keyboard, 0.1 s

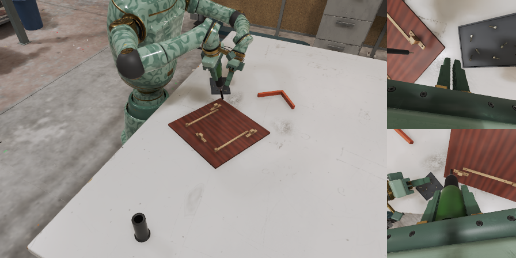R 98 582 965, 22 94 26, -41 33 -85, 36. L 167 724 1115, -28 91 -31, 33 40 86, 6. Base. Camera 792, 0 68 74, 100 0 0

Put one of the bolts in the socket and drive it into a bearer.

R> d4 r2 w8 k3 j2 x36 L> a1 w13 e10 l4 z2
